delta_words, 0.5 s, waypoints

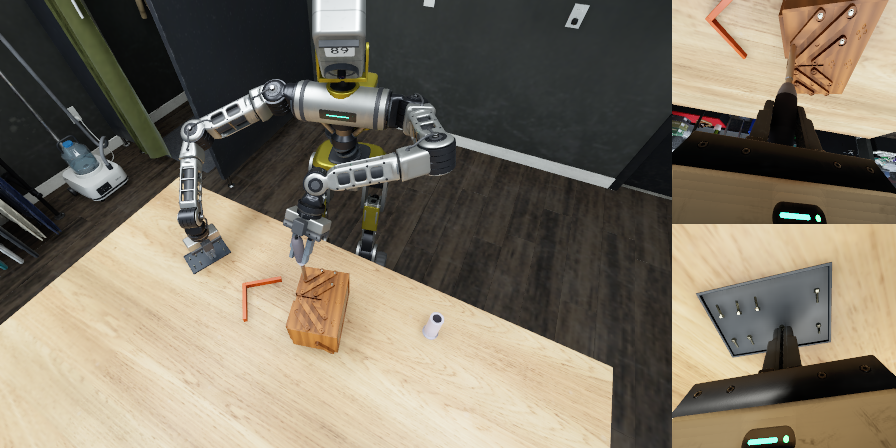R -488 984 654, 0 100 -1, 77 1 64, 2. L -122 723 472, -28 84 -47, 86 0 -51, 29. Base. Camera 1000, -3 78 62, 100 3 0

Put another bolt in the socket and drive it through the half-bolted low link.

R right 35 up 46 near 21 tipnear 8 ccw 22 tipright 6 close 2 L right 1 down 9 close 10 B500500500
